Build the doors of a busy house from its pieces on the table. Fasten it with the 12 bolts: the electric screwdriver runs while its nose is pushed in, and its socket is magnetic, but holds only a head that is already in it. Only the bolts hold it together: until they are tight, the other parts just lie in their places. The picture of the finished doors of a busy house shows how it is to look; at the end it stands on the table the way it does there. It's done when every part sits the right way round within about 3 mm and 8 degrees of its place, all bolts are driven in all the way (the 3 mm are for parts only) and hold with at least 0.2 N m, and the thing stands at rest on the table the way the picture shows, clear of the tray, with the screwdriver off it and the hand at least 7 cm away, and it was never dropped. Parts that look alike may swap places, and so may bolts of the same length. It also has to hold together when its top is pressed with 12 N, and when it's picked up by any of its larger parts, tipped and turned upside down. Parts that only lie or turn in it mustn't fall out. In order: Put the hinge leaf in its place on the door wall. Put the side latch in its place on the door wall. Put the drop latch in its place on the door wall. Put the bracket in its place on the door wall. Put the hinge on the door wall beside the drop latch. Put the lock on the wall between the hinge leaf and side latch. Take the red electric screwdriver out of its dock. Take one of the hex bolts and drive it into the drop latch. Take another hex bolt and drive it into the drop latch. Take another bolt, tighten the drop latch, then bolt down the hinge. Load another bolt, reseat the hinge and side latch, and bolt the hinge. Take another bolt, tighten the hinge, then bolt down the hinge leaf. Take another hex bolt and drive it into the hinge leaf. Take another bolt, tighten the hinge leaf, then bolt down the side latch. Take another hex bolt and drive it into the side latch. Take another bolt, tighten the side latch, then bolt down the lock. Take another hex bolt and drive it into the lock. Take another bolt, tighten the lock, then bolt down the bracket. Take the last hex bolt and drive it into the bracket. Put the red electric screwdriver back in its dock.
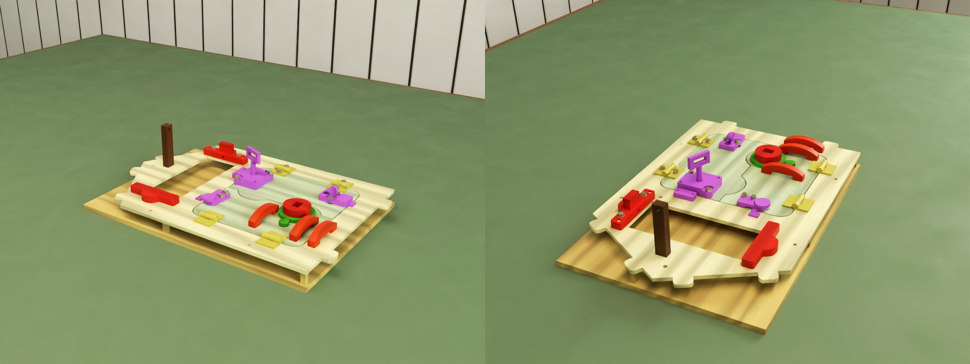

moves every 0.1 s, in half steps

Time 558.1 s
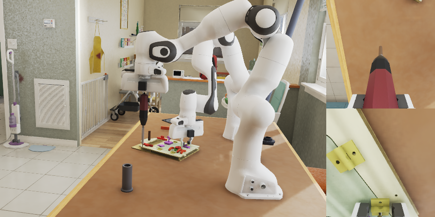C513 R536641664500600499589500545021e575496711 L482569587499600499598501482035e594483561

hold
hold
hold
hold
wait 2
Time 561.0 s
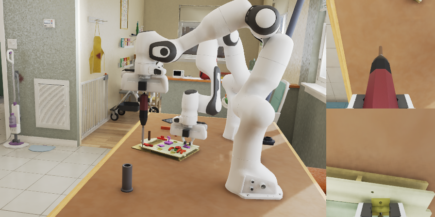C513 R538641664499600499590500457020e580495706 L482569587499600499598501482035e594483561

R502500498500528500500
R502500498500524500500
R502500498500514500500
hold
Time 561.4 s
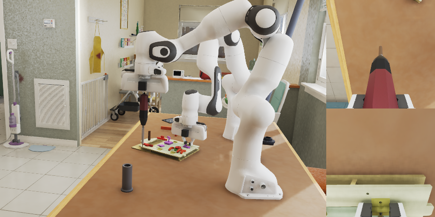C513 R539641664499600499583500444020e581495705 L482569587499600499598501482035e594483561

hold
hold
hold
hold
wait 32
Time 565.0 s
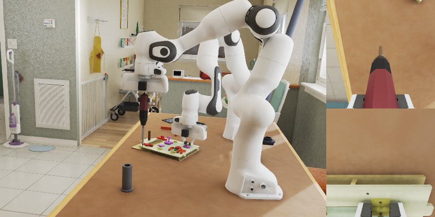C513 R539641664499600499583500445020e581495705 L482569587499600499598501482035e594483561

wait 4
R500500500500500500515
R500500500500500500508
hold
hold
hold
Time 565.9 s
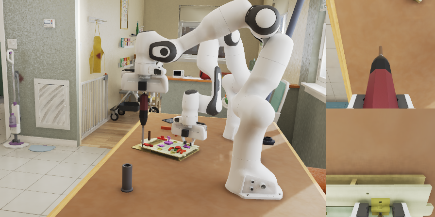C513 R539641664499600499583500445028e581495705 L482569587499600499598501482035e594483561

hold
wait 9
R498486500
R498470502
R488452498
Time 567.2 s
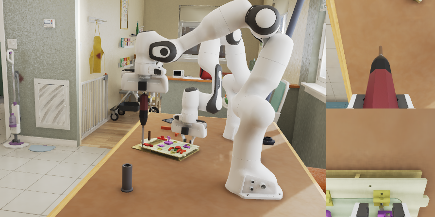C513 R539637664499600499583500445028e583493707 L482569587499600499598501482035e594483561

R478442496502500500505
R450448488500502500500
R422466482500504500500
R410480480
